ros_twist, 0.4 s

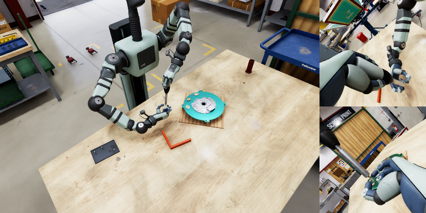R 441 -125 136, -52 84 16, 85 53 0, 8, tips 15 25 90, 15 54 91, 5 36 62, -9 34 55. L 453 -115 293, -8 -14 -99, -28 95 -12, 27, tips 12 -19 104, 19 -59 106, 5 -58 105, -8 -36 47. Base. Camera 1077 -656 983, -55 42 -72, 66 75 -7

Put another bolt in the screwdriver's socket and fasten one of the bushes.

right_twist: {linear: {x: 0.006, y: -0.014, z: -0.003}, angular: {x: -0.01, y: 0.01, z: 0.00}}
right_gripper: {position: 0.007}
right_thumb: {thumb_x: 0.000, thumb_y: 0.000, thumb_z: 0.000}
right_index: {index_x: 0.000, index_y: 0.000, index_z: 0.000}
right_middle: {middle_x: 0.000, middle_y: 0.000, middle_z: 0.000}
right_ring: {ring_x: 0.000, ring_y: 0.000, ring_z: 0.000}
left_twist: {linear: {x: 0.000, y: 0.003, z: 0.005}, angular: {x: 0.00, y: 0.00, z: 0.00}}
left_gripper: {position: 0.012}
left_thumb: {thumb_x: 0.000, thumb_y: 0.000, thumb_z: 0.000}
left_index: {index_x: 0.000, index_y: 0.000, index_z: 0.000}
left_middle: {middle_x: 0.000, middle_y: 0.000, middle_z: 0.000}
left_ring: {ring_x: 0.000, ring_y: 0.000, ring_z: 0.000}
cmd_vel: {linear: {x: 0.000, y: 0.000}, angular: {z: 0.000}}
